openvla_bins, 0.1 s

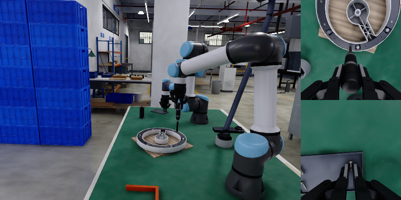R 139 94 1871, -4 98 22, 75 17 -63, 8. L 184 38 1267, -3 97 23, -76 -17 63, 29. Camera 542, 3 -97 -23

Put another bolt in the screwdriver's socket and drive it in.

128 128 128 128 128 128 27 128 129 128 128 128 128 0
